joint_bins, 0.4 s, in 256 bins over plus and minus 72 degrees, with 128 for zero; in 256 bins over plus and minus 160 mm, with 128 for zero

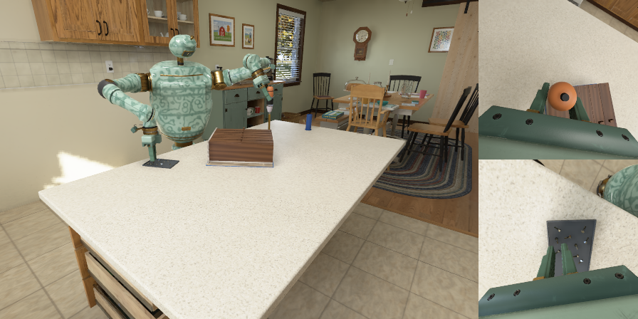R joints 103 35 -111 80 -110 83 132, 584 -234 799, -1 0 -100, -92 38 1, 14. L joints 133 58 -108 105 115 -116 129, 561 389 1051, 35 38 -86, 74 -67 0, 35. Torso joints 234. Base. Camera 1854 -268 1240, -88 33 -35, 35 94 0

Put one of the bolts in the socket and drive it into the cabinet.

128 128 128 128 128 128 128 32 128 127 128 127 128 128 128 0 128 128 128 128
